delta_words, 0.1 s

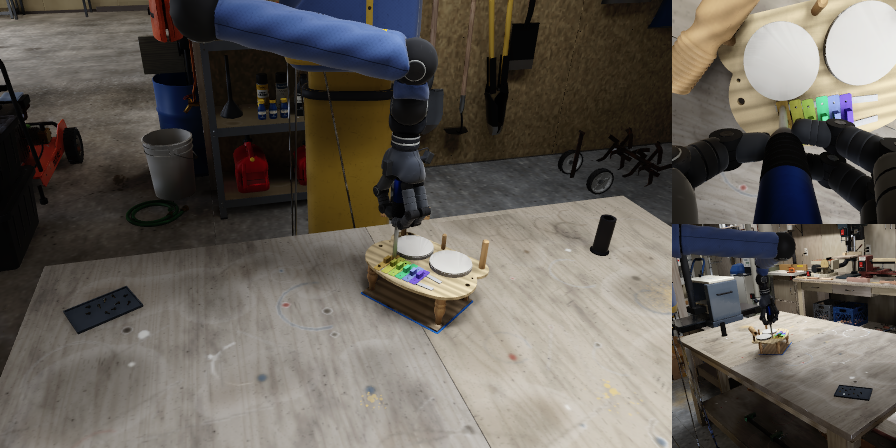R 137 607 1068, -4 100 -5, 54 -2 -84, 13, tips 0 -21 158, 15 15 159, -15 14 159. Base. Camera 793, 0 50 87, 100 0 0

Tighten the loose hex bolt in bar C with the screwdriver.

R right 2 away 4 tipaway 0 close 12t500516492i500485491m500489495 B500500500
